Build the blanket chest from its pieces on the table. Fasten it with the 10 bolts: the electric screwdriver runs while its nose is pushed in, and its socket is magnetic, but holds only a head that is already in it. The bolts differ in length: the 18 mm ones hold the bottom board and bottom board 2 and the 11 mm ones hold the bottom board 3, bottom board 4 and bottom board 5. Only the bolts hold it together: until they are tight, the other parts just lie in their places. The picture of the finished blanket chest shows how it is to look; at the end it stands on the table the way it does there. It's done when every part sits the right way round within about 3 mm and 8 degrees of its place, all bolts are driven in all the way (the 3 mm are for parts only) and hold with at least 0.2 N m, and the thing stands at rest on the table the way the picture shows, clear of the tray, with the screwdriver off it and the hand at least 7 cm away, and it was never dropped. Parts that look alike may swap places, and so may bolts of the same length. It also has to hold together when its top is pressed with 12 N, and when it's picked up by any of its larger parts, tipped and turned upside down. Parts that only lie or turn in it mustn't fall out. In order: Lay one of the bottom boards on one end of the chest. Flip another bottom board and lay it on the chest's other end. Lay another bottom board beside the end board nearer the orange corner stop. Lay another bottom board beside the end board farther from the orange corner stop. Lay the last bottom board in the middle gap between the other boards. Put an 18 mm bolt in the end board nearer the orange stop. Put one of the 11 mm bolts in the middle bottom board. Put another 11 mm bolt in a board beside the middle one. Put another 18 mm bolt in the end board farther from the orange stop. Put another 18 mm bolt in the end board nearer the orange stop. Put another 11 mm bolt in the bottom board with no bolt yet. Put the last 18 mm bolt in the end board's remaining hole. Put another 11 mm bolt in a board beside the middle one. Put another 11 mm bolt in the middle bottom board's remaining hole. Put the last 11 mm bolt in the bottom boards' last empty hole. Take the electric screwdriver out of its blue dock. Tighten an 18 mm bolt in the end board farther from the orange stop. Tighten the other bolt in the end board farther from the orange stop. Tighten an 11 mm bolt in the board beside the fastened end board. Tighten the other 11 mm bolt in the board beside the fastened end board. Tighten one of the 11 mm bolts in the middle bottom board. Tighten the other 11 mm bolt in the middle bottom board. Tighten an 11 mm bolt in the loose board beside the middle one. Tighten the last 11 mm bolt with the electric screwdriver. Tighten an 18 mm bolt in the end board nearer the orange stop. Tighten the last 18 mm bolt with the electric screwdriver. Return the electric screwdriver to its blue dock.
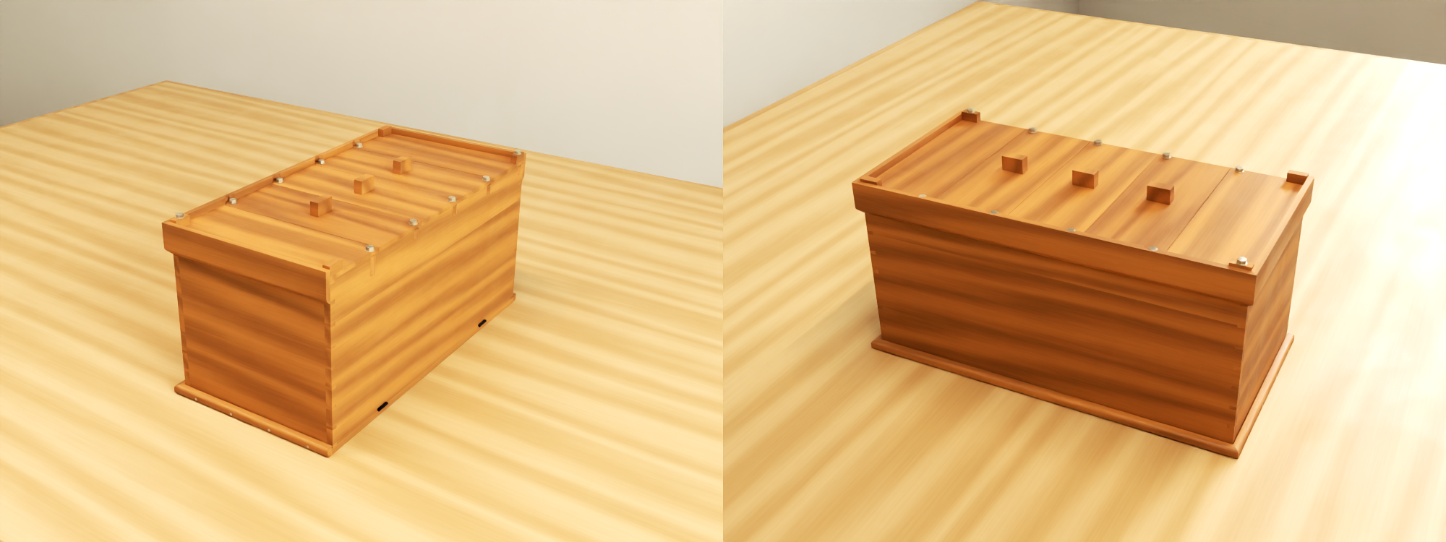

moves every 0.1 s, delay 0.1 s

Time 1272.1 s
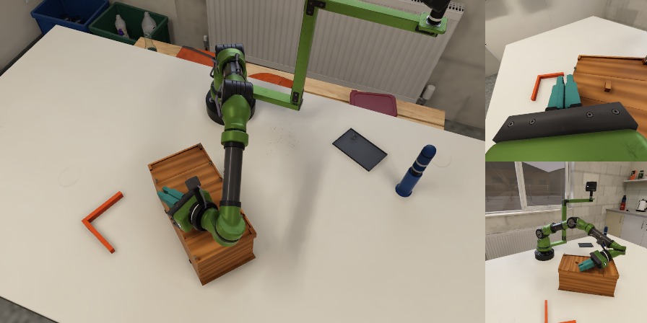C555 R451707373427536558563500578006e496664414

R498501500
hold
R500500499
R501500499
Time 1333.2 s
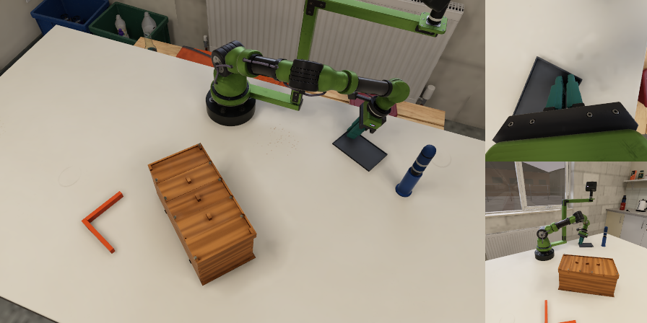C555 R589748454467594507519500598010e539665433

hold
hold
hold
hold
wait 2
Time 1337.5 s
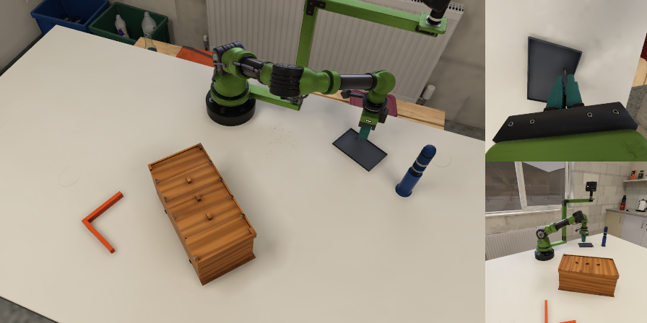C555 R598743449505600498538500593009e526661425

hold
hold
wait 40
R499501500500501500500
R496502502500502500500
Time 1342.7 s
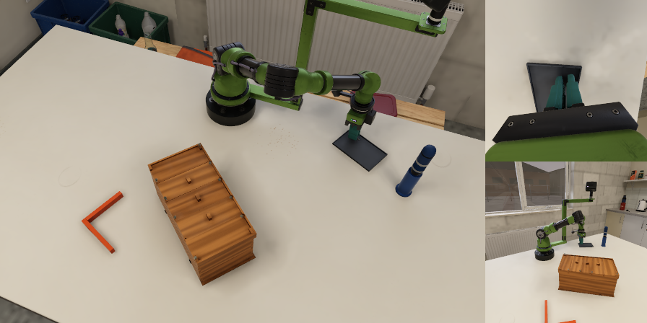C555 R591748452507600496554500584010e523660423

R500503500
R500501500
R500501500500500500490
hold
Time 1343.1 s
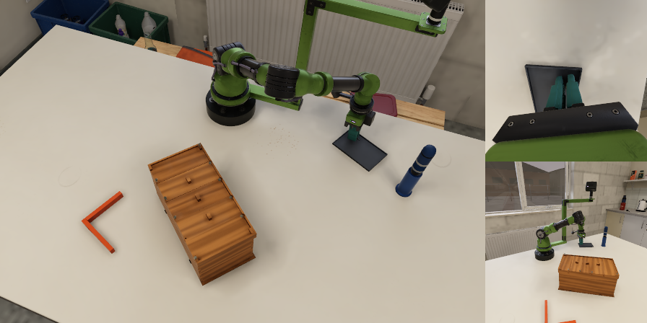C555 R591749453507600496554500584010e523661423

hold
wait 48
R500500500
R500498500
R500493500e498500499
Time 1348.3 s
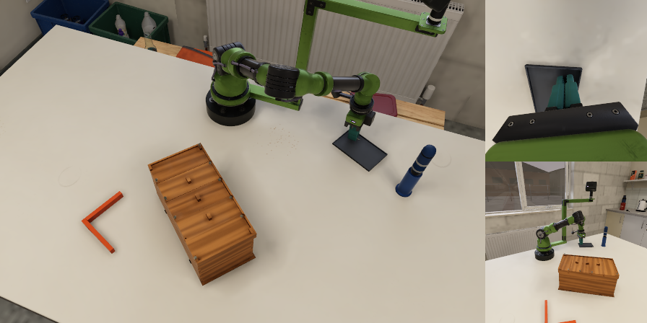C555 R591749452507600496554500584006e523661423

R500489499500500501500
R500487493500499503500
R499484486500498505500
R496481477499497509500
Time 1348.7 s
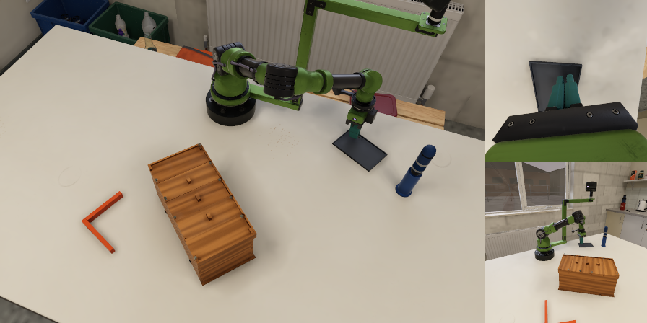C555 R591745451505600496554501584006e522660424

R493480467498495513500
R490480460499494515500
R487480455499494516500e507495508
R484480454499494517500
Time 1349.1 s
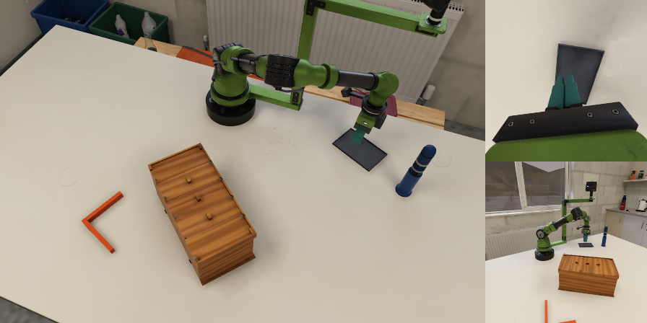C555 R588736437488599494547511588006e523655427

R481480454499494517500
R478480455500494517500
R476480456500494516500
R473480457500494516500e508501505
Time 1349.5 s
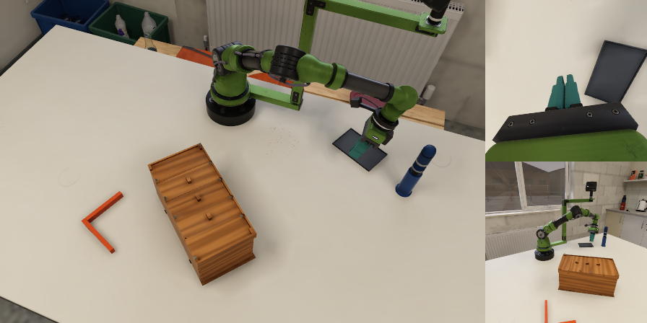C555 R580727417463593492535522591006e527653431

R470482457500494516500
R469483458501495516500
R468483459501495516500
R467483461502495515500
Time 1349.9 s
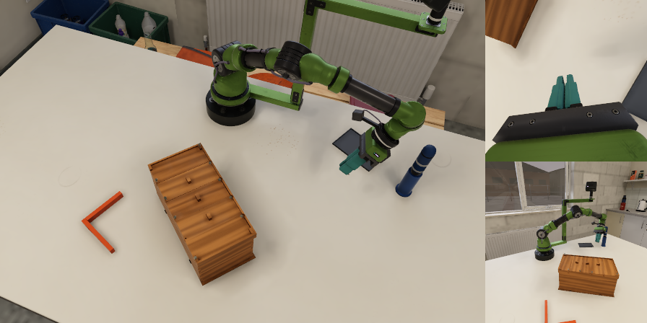C555 R568719398443582489522528594006e530654433

R465483462502496515500
R463484463502496515500
R462485465503496515500
R460485466503496516500
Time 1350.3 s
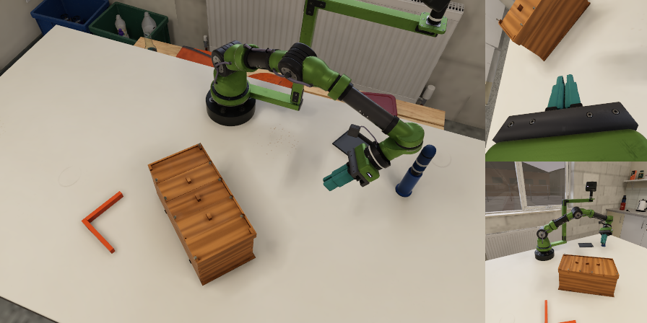C555 R552711381427567487510529595006e533656433

R459486467503496516500e495508491
R458487468503497515500
R457488469503497514500
R457489471503497512500
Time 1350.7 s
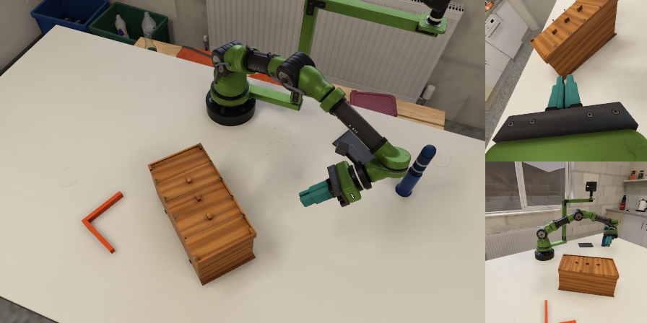C555 R534705366414549486499525597006e532660430

R456490472504497509500
R455492474504498506500
R455494476504498504500
R454496478505497502500
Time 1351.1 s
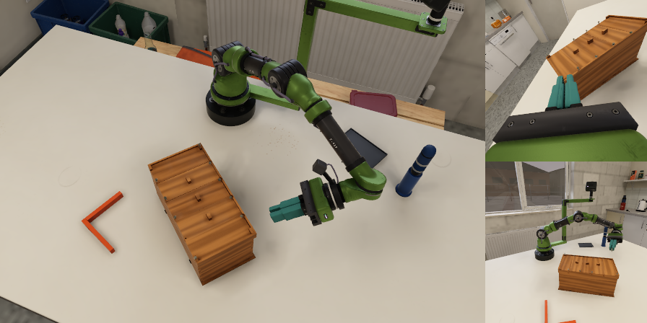C555 R517701355409538485492519598006e526661425

R453497479505497501500e471495490
R452498481505498501500
R451499483505498501500
R452501485505498501500
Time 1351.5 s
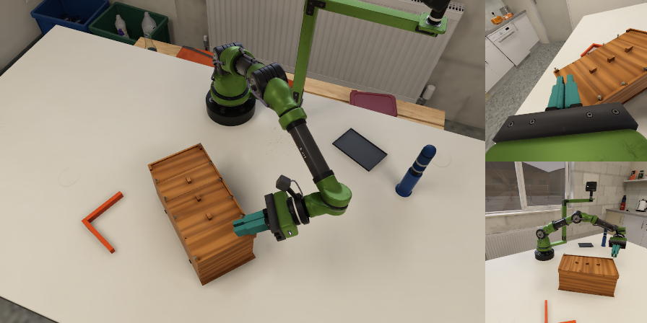C555 R494699344408536485488511599006e514659420

R452503487505498501500
R458506490505498500500
R466508493504498500500
R477509496
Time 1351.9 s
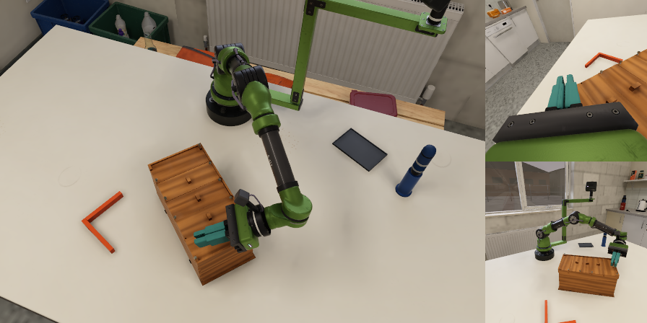C555 R473701338408536486485502599006e504658418

R487509498501499500500
R495506499
hold
hold
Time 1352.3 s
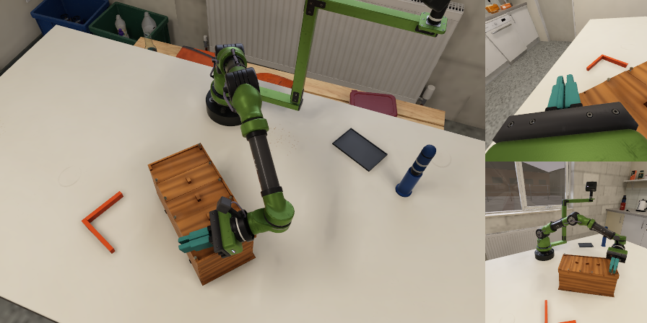C555 R466704337408536485484500599006e500659417

hold
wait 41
R499500502
R499500505
R499500509e494491504
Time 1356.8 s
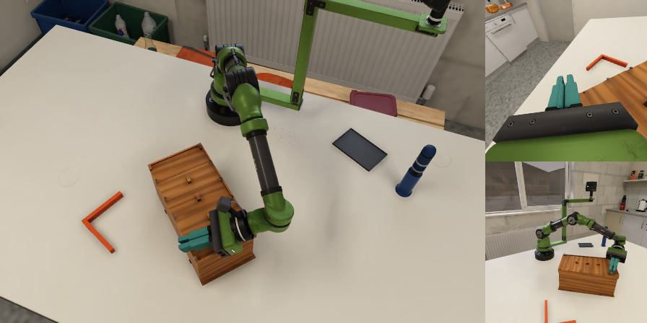C555 R466704338408536485484500599006e500659417

R499501515
R498502516
R498503513
R499504509
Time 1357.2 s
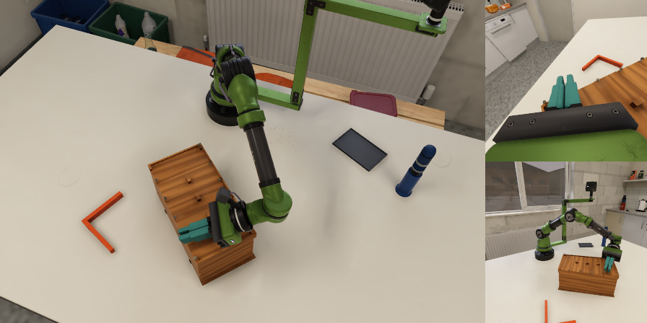C555 R466705343408536484483500599006e498653420

R500505504
R500504501
R500503500
R500502500
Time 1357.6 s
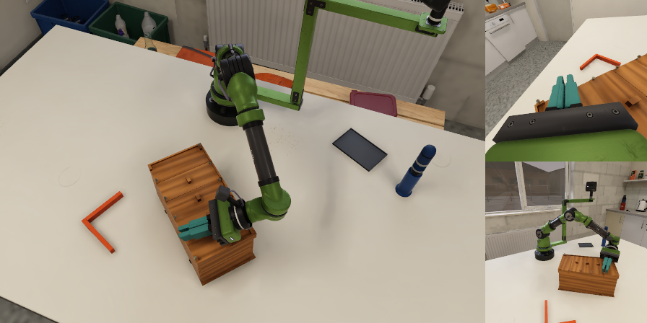C555 R465707345408536485484500599006e497652421

R501501500
R501501500
R500501501
hold
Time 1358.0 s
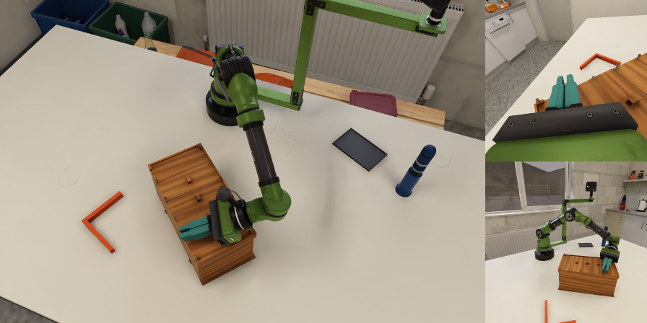C555 R466707345408536485484500599006e497652421

R499500500
R498500499
hold
R500501499
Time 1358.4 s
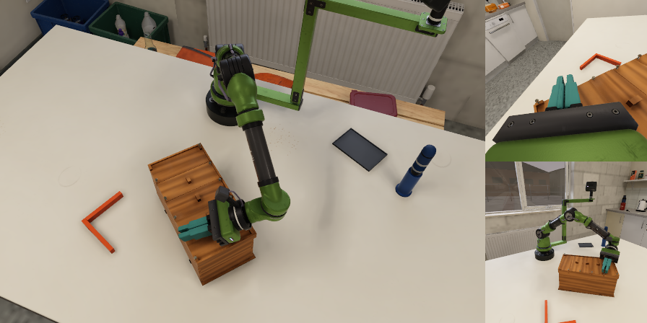C555 R465707345408536485484500599006e497652421

R501501499
R502501499
R502501500
R502501501
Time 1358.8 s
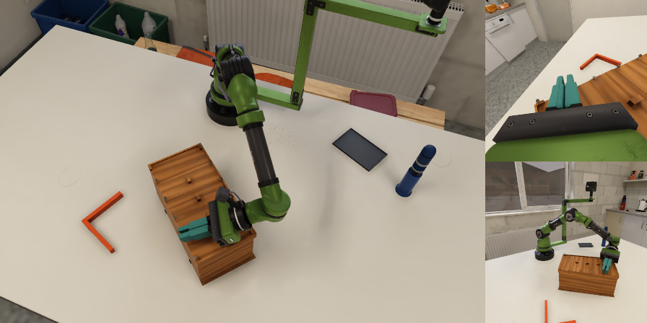C555 R465707345408536485484500599006e497653420

hold
R500501501
R499501501
hold
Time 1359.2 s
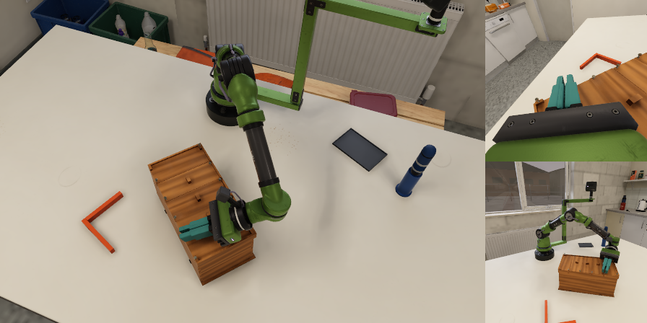C555 R466708345408536485484500599006e497653420

R499500500
R499500499
R500500499
hold
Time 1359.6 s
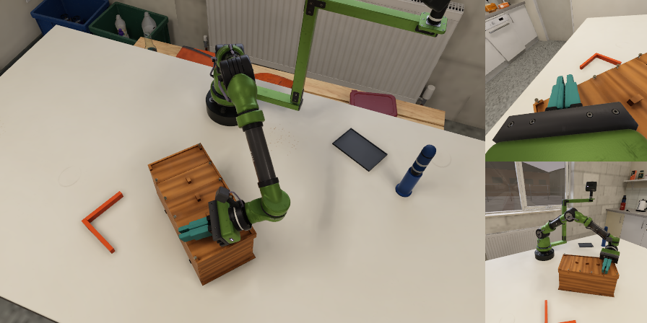C555 R465708345408536485484500599006e497653420

hold
hold
hold
hold
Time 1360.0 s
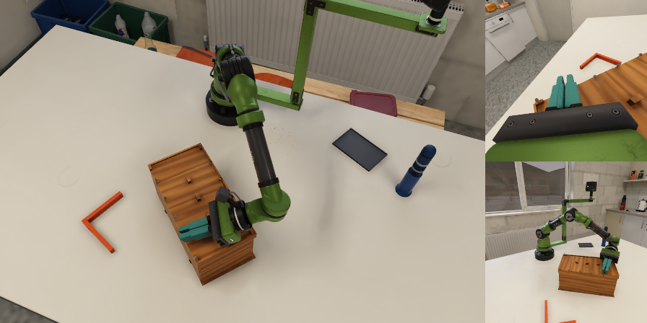C555 R465708345408536485484500599006e497653420

hold
hold
R500500501
hold
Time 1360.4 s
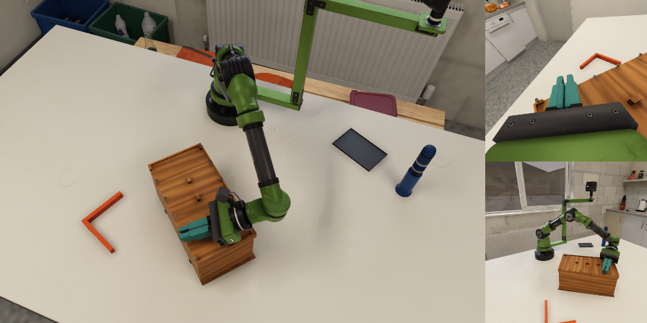C555 R465708345408536485484500599006e497653420

R500501500
hold
hold
hold
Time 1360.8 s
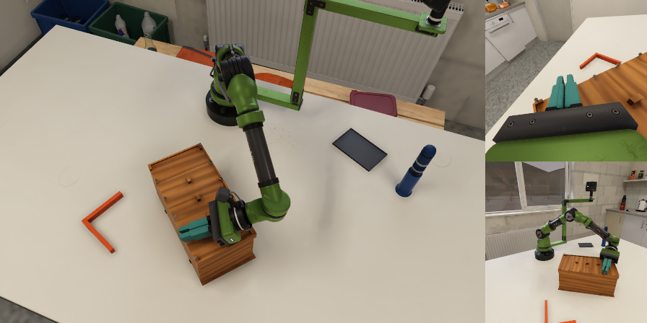C555 R465708345408536485484500599006e497653420

hold
R500501500
R500501500500500500515
R500501500500500500514
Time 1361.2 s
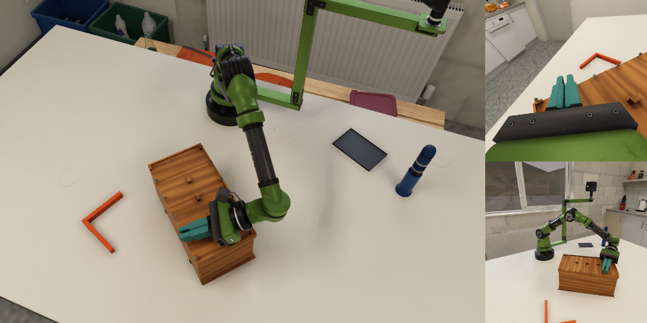C555 R465708345408536485484500599006e497653420

hold
hold
hold
hold
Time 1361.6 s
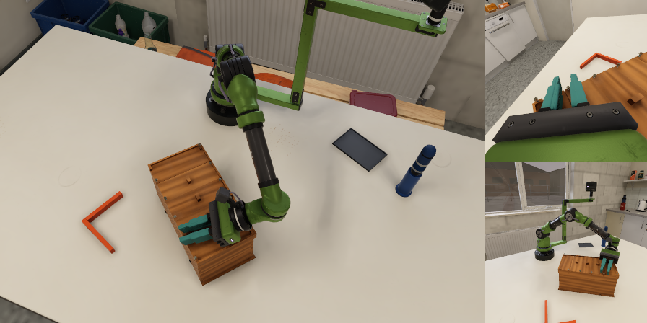C555 R465709345408536485484500599020e497653420

hold
hold
hold
hold
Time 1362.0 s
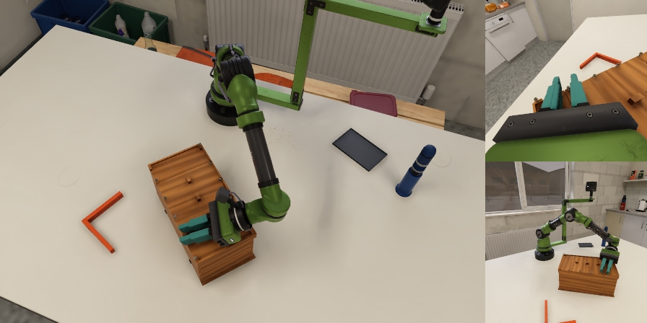C555 R465709345408536485484500599020e497653420

hold
hold
hold
hold
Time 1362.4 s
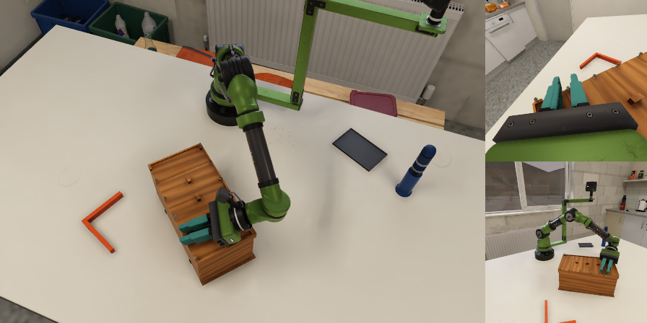C555 R465709345408536485484500599020e497653420

hold
hold
hold
hold
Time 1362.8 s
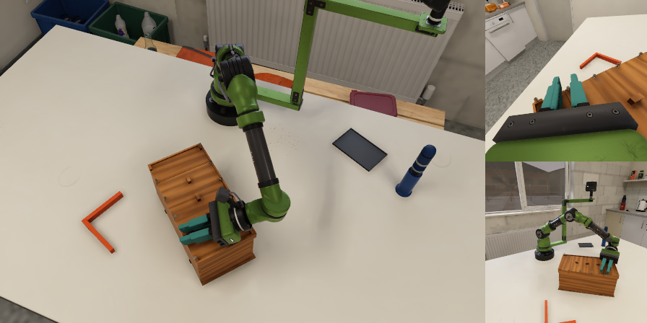C555 R465709345408536485484500599020e497653420

hold
hold
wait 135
R500498500
R500496500
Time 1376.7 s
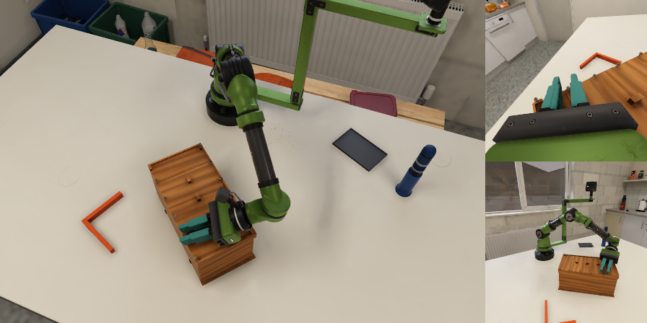C555 R465708345408536485484500599020e497653420

R500492501
R501487502
R504480506498501500500
R507474510497501500512
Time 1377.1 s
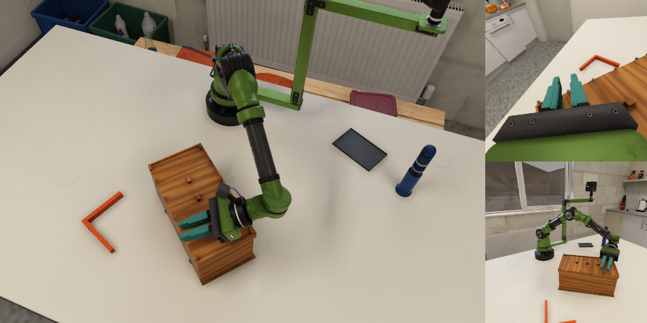C555 R466704346408536485484501599020e497651422

R515472517495502500500
R523474523494503499515e506480518
R531480526493503498500
R537486528493503497513
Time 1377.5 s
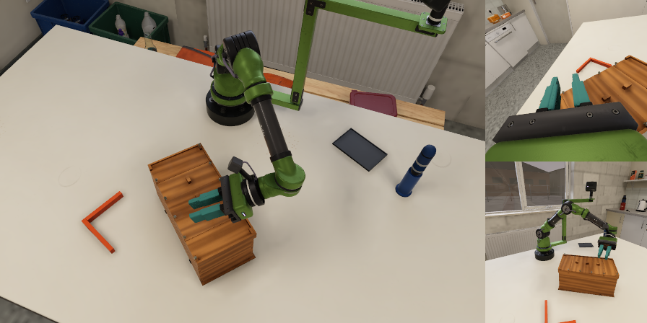C555 R474692354408536485487509599033e499643429

R542493529493503493500
R545498528492502488503
R547502526492501481500
R549504525492501476503
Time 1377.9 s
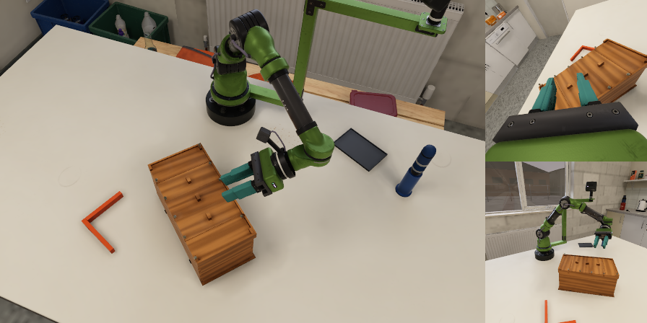C555 R493690367414547482492522597041e503636437

R550505523493501472500e488486517
R552505522493501470503
R553506521493502469500
R554506520494502469503
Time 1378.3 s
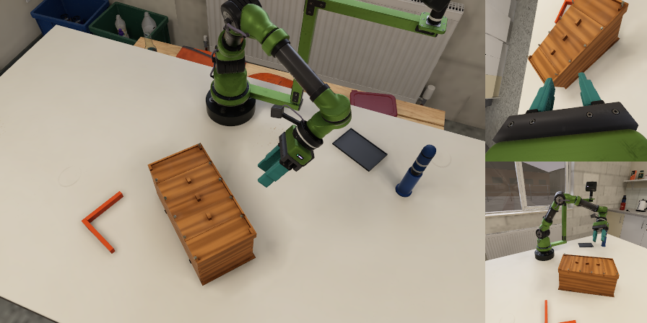C555 R515692377440576476505534594047e499629446

R555506519494502469500
R556505518495502469503
R555504517496502470500
R555504516496502470503
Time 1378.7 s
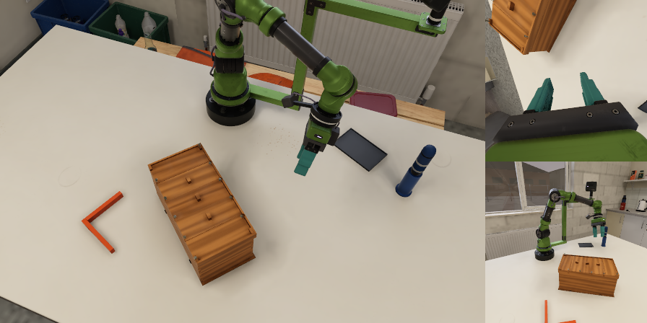C555 R539694386479593471524534591053e495625453

R556503515496502470500
R556502515497502470500e493497508
R556501515498502470500
R556500514498502472500
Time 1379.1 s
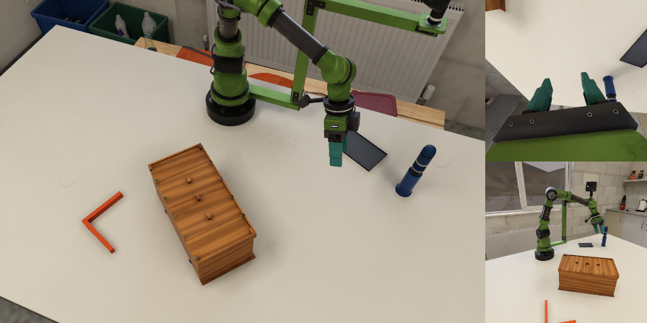C555 R563696394520592466541524588056e493623458

R556499513499502476500
R555499514500503480505
R553499514501504486500
R552498513502504492500
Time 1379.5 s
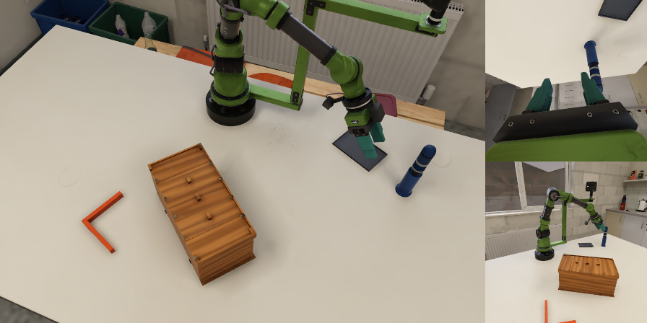C555 R587695400547581464550509586056e495623457

R550499511503504495500
R547502509503505497505
R540505506502504498497
R532507503501503498500
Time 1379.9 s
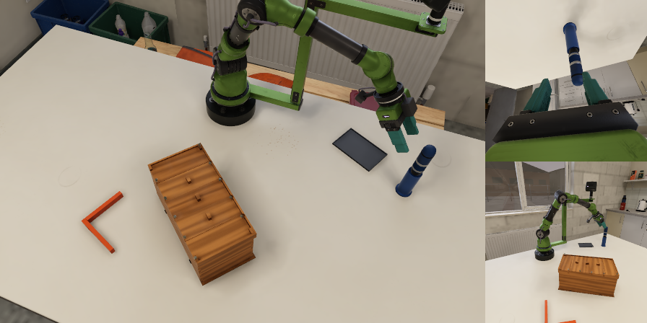C555 R609696406550579465557501582061e508628452

R521508499
R513508498
R506505498
hold
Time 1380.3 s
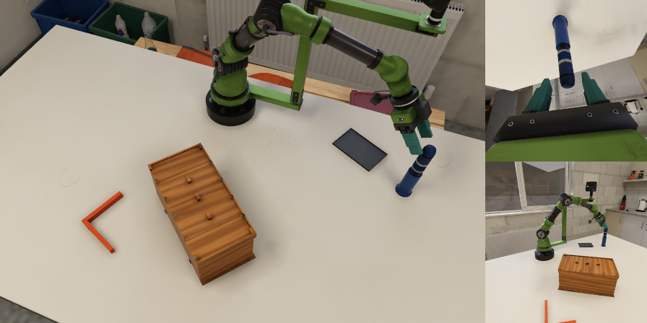C555 R617699406550579464558500581058e517632448

hold
hold
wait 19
R501503500
R502506499
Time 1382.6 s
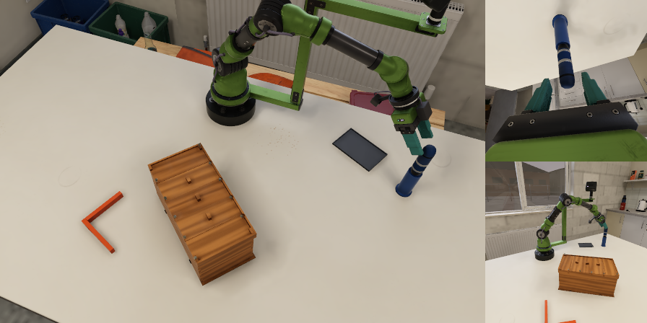C555 R617699405550579464558500581058e517633448

R505510497
R508514496
R509515495
R509515494
